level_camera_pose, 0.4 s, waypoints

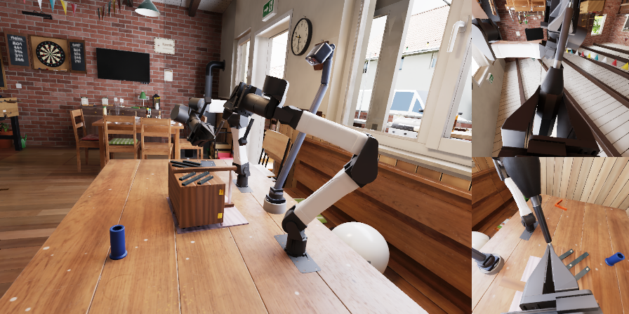R -74 155 914, 49 44 -75, -76 -21 -61, 1. L -20 44 897, -60 -17 78, -74 -26 -62, 34. Camera 483, 2 24 97, 100 -7 0
R482539479549544425424479439001 L495511474440483578426474438034

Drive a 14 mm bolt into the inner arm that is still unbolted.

R482539479549544425424479439000 L495511474441482578426474438023
